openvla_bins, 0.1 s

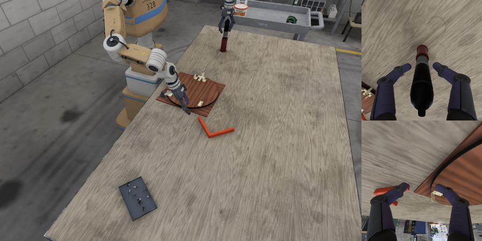R 36 -68 1152, 42 62 66, -4 -71 70, 59, tips 0 -38 146, 0 38 147. L 300 -602 1543, -1 72 69, 88 -33 35, 46, tips 0 32 146, 0 -31 146. Base. Camera 824, 1 -70 -71

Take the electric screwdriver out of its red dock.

128 128 128 128 128 128 120 128 128 128 128 128 128 128 128 128 128 128 128 76 128 137 129 128 116 130 128 128 128
